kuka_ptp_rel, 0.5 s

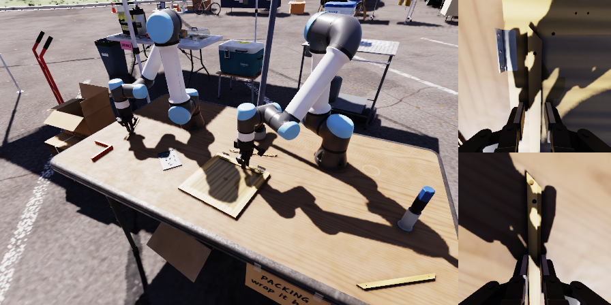R joints -71 3 141 144 91 -99, 299 -710 28, -1 0 -100, 47 -88 0, 13. L joints 36 8 132 140 90 -60, 313 68 42, 0 0 -100, 99 -11 0, 24. Camera 1122 430 773, -70 -39 -60, -47 88 -3

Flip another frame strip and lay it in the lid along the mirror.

R: PTP_REL {A1 0.45, A2 -6.11, A3 -3.53, A4 -11.06, A5 0.10, A6 0.71}
R: GRIP(7.1)
L: PTP_REL {A1 -0.85, A2 -3.18, A3 -5.29, A4 -11.72, A5 -2.26, A6 4.43}
L: GRIP(27.0)
